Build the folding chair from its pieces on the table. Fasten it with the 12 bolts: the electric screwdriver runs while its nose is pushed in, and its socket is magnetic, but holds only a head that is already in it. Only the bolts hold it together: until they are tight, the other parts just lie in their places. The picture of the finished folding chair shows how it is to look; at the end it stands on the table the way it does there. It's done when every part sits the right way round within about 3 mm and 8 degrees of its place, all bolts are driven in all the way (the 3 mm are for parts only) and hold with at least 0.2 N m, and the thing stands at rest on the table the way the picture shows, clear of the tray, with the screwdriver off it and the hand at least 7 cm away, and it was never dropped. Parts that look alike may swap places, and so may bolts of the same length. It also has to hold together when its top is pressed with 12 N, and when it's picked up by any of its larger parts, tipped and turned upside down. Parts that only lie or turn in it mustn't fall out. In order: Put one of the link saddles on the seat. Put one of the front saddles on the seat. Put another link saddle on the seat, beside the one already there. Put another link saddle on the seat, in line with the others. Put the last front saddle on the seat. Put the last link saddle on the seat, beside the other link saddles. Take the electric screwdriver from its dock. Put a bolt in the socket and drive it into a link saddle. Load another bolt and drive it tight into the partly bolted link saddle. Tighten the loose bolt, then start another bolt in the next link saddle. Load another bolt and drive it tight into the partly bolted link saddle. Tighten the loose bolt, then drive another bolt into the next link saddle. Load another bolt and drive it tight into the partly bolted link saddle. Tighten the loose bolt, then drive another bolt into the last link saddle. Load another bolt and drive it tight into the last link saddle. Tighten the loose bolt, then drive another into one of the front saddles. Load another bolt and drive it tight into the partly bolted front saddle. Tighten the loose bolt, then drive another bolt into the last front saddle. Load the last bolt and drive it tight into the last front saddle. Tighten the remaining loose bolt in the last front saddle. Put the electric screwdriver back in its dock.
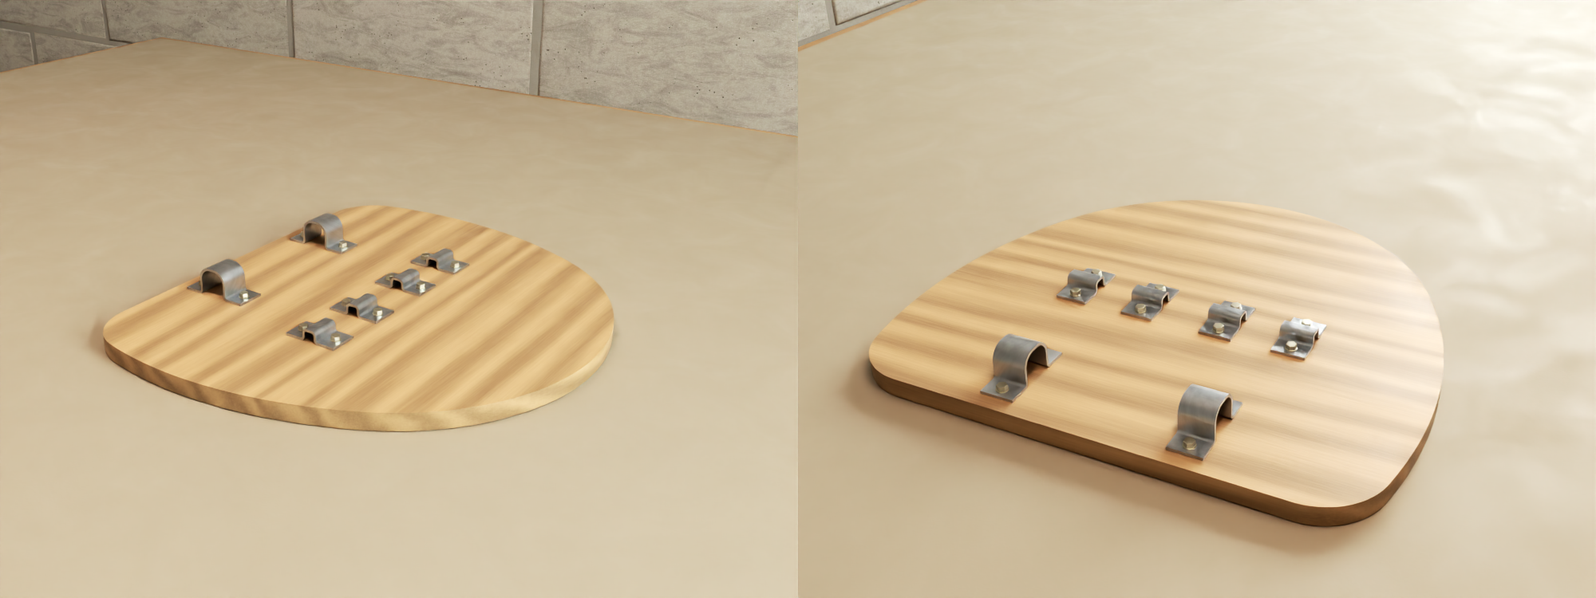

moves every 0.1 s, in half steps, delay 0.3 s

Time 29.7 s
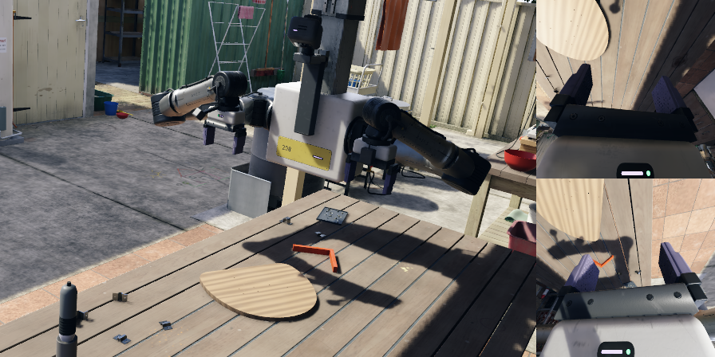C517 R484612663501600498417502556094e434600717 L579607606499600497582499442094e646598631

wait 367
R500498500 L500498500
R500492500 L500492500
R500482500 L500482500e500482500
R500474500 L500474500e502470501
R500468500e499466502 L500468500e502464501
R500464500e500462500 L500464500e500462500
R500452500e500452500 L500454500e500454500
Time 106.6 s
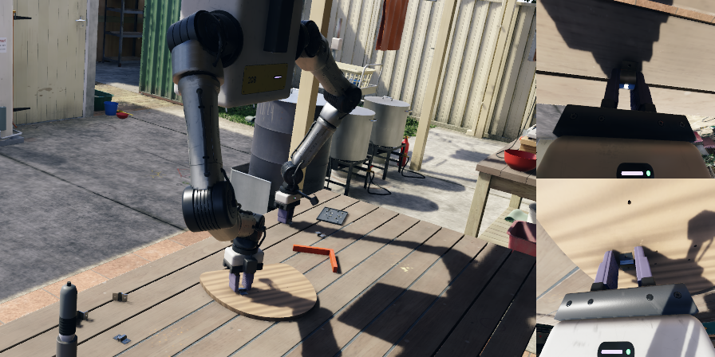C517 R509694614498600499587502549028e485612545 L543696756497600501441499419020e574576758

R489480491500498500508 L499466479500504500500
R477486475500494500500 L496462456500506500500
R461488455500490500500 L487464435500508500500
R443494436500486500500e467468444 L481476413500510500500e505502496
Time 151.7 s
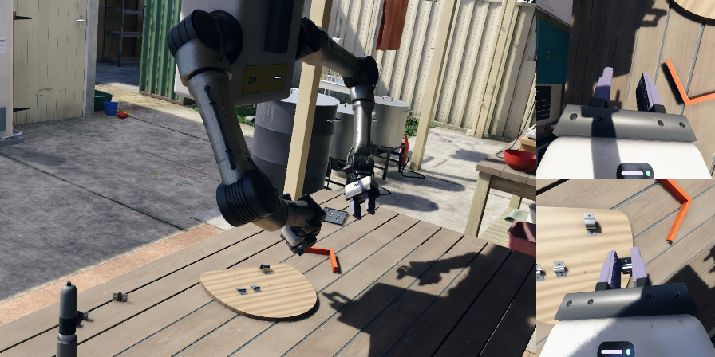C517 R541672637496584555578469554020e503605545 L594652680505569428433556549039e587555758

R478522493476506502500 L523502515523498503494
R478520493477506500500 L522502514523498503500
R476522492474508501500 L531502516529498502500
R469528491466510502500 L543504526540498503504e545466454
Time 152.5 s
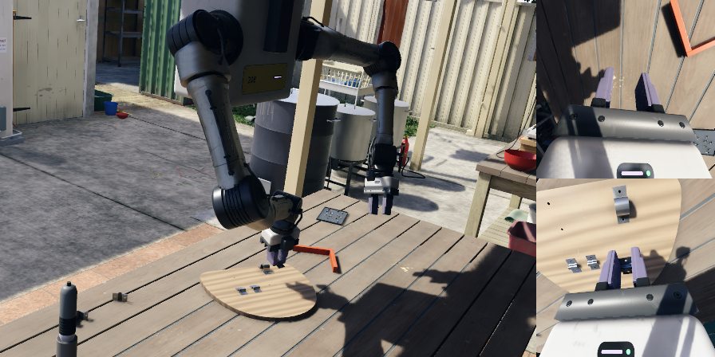C517 R530683633498599513586495552020e501611555 L610653688504595469429525566036e601542746

L528498519529498502500e506512489
L514500511516500502500
hold
hold
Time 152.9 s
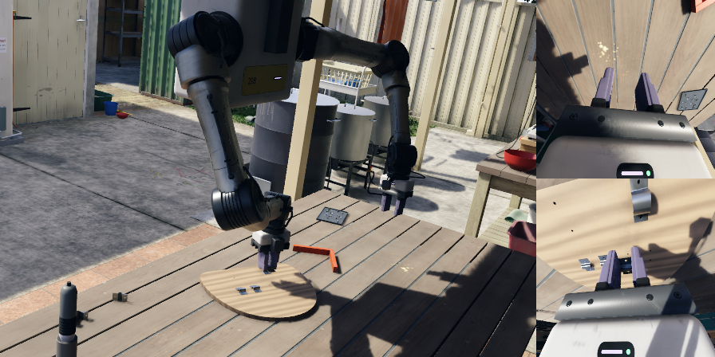C517 R526686631499600499587501549020e500613559 L618653694502600500427501569036e604542742

hold
hold
hold
hold
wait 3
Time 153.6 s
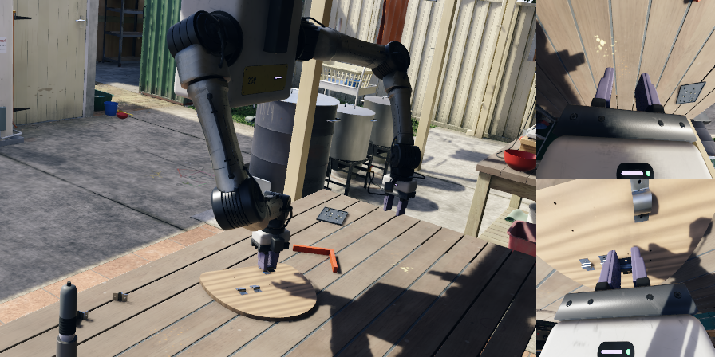C517 R526686632499600499587501549020e500613559 L619653694501600502428499569036e605542741

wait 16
R504504495
R506510489
R509518482
R511524479
R512528481
R508528486
R503524492
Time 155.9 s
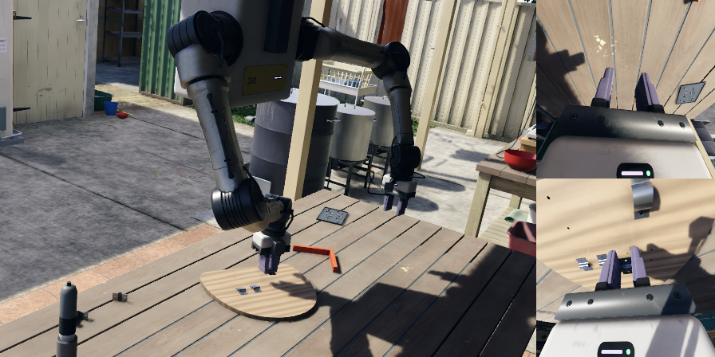C517 R527688629499600499587501549020e500613558 L619653694501600502428499569036e605542741

R502520497
R500512500
R500508500
R500506500
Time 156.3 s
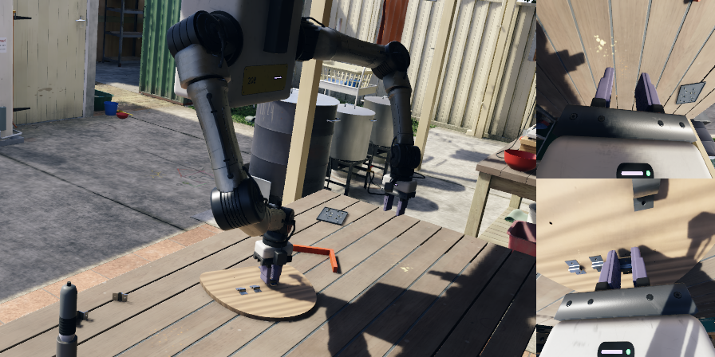C517 R529694626499600499587501549020e500614559 L619653694501600502428499569036e605542741

R502504501
hold
R500502500
R500502500
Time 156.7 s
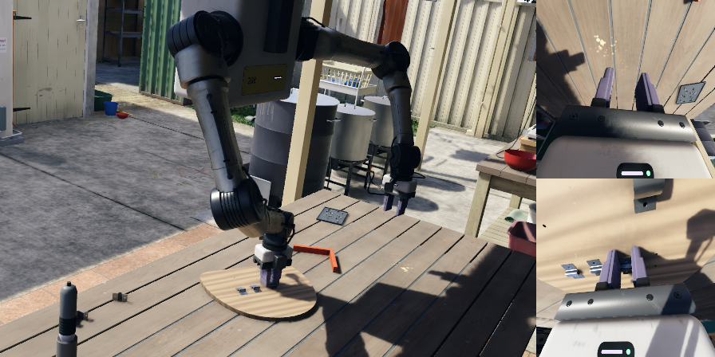C517 R529696626499600499587501549020e499614560 L619653694501600502428499569036e605542741

R500502500
hold
hold
hold
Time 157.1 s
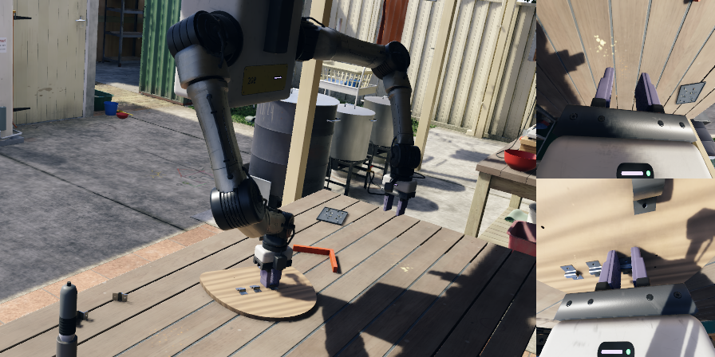C517 R529696626499600499587501549020e499614560 L619653694501600502428499569036e605542741

hold
hold
R500502500500500500515
R500502500500500500509
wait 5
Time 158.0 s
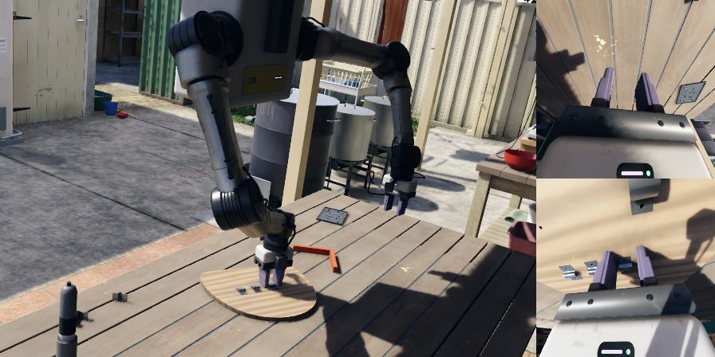C517 R529696627499600499587501549034e500614560 L619653694501600502428499569036e605542741

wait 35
R502498501
R500490500
R499480502
R500472500
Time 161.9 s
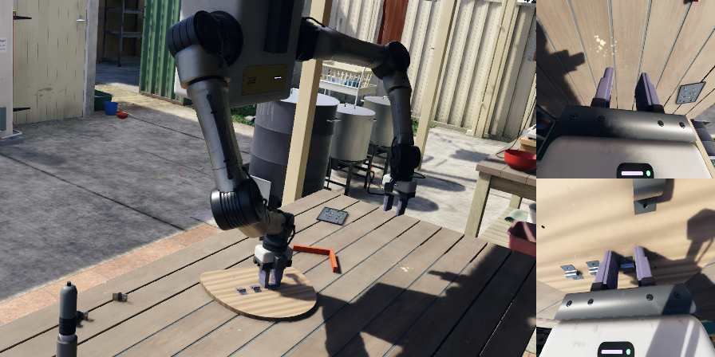C517 R529696626499600499587502549029e499614560 L619653694501600502428499569036e605542741

R498470499
R494476495499502502500
R483484489500506500508
R466488482500510500500
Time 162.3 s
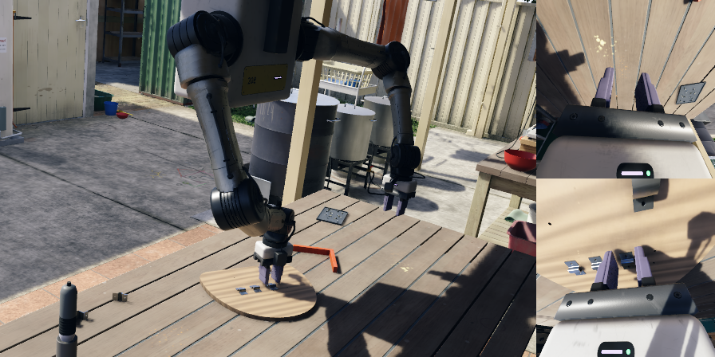C517 R529691627499600499587501549029e500613557 L619653694501600502428499569036e605542741

R446490469500514500500
R429494458500520500500
R415498450500524500500
R409500445500524500500
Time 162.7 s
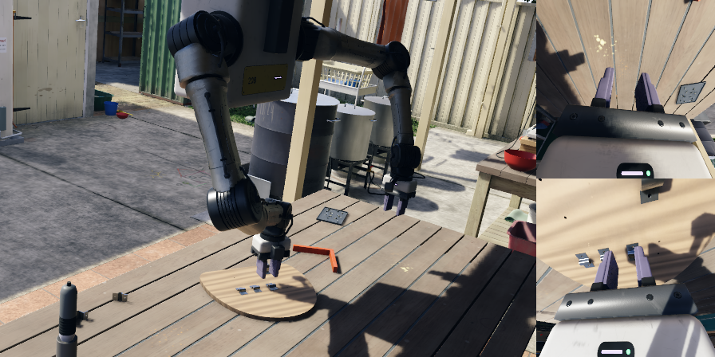C517 R524688624499600499590501544031e494613552 L619653694501600502428499569036e605542741

R406502445500524500500
R406502445500526500500
R405500447500526500500
R405500447500526500500
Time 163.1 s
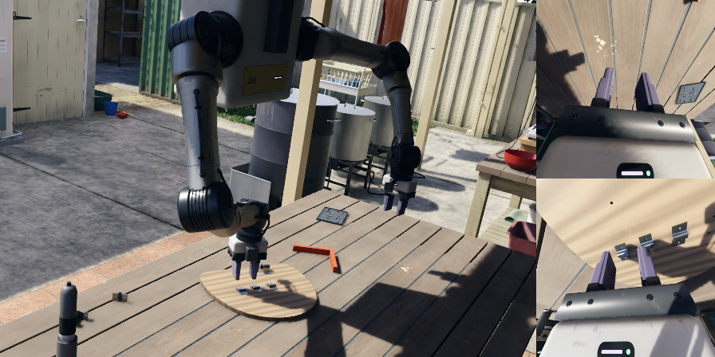C517 R505687612499600500596501528037e476611541 L619653694501600502428499569036e605542741

R406500445500526500500e418464460
R408498442500526500500
R409498441500526500500
R407500444500526500500
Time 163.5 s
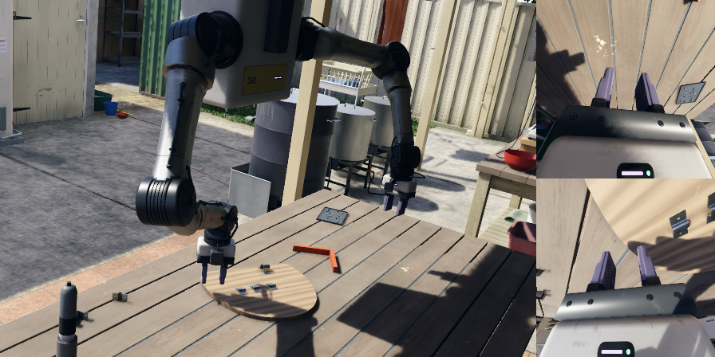C517 R484687601499600500600501509037e457605532 L619653694501600502428499569036e605542741

R403502446500524500500
R403500446500524500500
R404500444500526500500
R405500443500526500500
